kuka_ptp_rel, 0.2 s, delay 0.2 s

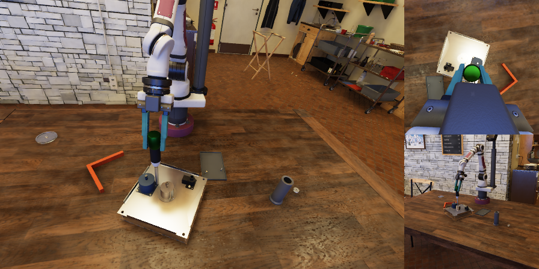R joints 13 5 120 -11 41 -11, 377 -90 984, 34 -8 -94, -23 -97 0, 34. Camera 755 -66 1329, -75 20 -62, 17 98 11

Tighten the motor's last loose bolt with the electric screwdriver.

PTP_REL {A1 0.10, A2 0.09, A3 0.19, A4 0.17, A5 -0.33, A6 -0.07}
GRIP(0.6)
